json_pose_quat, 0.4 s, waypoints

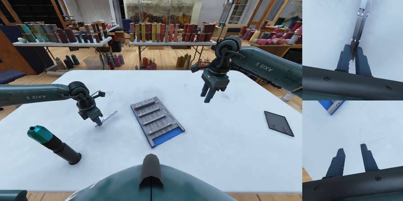R 470 -250 182, -1 0 -100, 100 0 -1, 34. L 431 278 40, 0 -2 -100, -64 -77 2, 13. Base. Head 0 42. Camera 113 0 482, 74 0 -67, 0 -100 0
{"right": {"position": [0.470, -0.250, 0.182], "rotation": [0.002, -0.707, -0.708, 0.005], "gripper": 0.034}, "left": {"position": [0.431, 0.278, 0.040], "rotation": [0.010, 0.940, -0.341, 0.006], "gripper": 0.013}, "base": [0.000, 0.000, 0.000], "head": [0.001, 0.732]}

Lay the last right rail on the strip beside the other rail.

{"right": {"position": [0.469, -0.244, 0.183], "rotation": [0.008, -0.689, -0.724, -0.001]}, "left": {"position": [0.442, 0.216, 0.095], "rotation": [0.079, 0.807, -0.582, 0.057], "gripper": 0.000}}
